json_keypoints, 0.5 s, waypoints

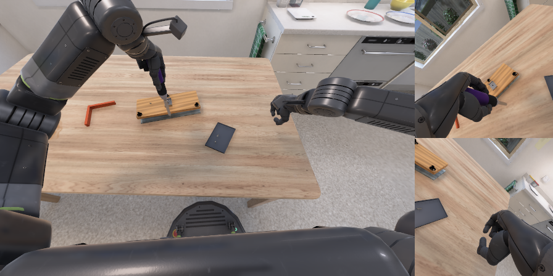R 440 -280 146, 0 0 -100, 100 1 0, 2, tips 18 34 107, 18 60 108, 7 43 74, -10 40 66, -21 39 60. L 502 127 277, -5 4 -100, -100 1 5, 23, tips 15 -26 124, 23 -64 125, 6 -64 125, -10 -43 56, -22 -42 51. Base. Head -3 53. Camera 106 0 558, 53 -4 -85, -6 -100 1
{"right": {"points": [439.8, -280.3, 265.5, 428.5, -280.5, 145.5, 451.0, -280.4, 145.5], "thumb": [17.6, 34.1, 106.6], "index": [18.5, 60.0, 107.8], "middle": [6.6, 43.2, 73.7], "ring": [-9.7, 40.0, 66.1], "little": [-21.2, 39.1, 59.5]}, "left": {"points": [508.0, 121.8, 396.9, 480.7, 126.9, 278.2, 523.5, 126.7, 276.1], "thumb": [15.5, -26.2, 123.8], "index": [23.0, -63.8, 125.3], "middle": [6.3, -64.3, 125.3], "ring": [-10.3, -43.2, 56.2], "little": [-22.0, -41.8, 50.6]}, "base": [0.0, 0.0, 0.000], "head": [-0.059, 0.922]}

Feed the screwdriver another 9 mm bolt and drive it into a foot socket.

{"right": {"points": [441.3, -286.6, 262.8, 429.5, -286.0, 142.8, 452.2, -285.9, 142.7], "thumb": [17.6, 33.8, 106.3], "index": [17.8, 60.6, 108.3], "middle": [6.6, 43.3, 73.1], "ring": [-9.7, 40.0, 66.2], "little": [-21.1, 39.2, 60.0]}, "left": {"points": [509.6, 114.7, 397.9, 489.7, 120.5, 278.9, 517.3, 120.3, 277.4], "thumb": [16.5, -50.2, 115.8], "index": [21.9, -53.5, 121.8], "middle": [6.3, -55.1, 122.0], "ring": [-10.3, -43.3, 55.9], "little": [-21.6, -41.9, 50.6]}, "base": [0.4, -0.6, -0.001]}
